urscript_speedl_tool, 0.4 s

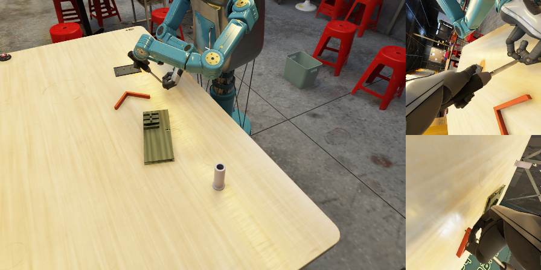R -210 791 1163, -89 46 1, 12 24 -96, 0, tips 18 39 106, 19 52 108, 7 45 63. L -318 689 1113, -43 90 -6, 17 1 -99, 0, tips 65 -96 79, 21 -37 80, 5 -34 71. Base. Camera 833, 0 71 71, 100 -1 0

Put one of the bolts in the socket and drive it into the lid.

speedl(in_tool([-0.004, 0.002, -0.002, 0.00, 0.00, 0.00]), a=5) # right
rq_move(255) # right
set_thumb([0.000, 0.000, 0.000]) # right
set_index([0.000, 0.000, 0.000]) # right
set_middle([0.000, 0.000, 0.000]) # right
speedl(in_tool([0.000, 0.000, 0.000, 0.00, 0.00, 0.00]), a=5) # left
rq_move(255) # left
set_thumb([0.000, 0.000, 0.000]) # left
set_index([0.000, 0.000, 0.000]) # left
set_middle([0.000, 0.000, 0.000]) # left
set_base([0.000, 0.000, 0.000])
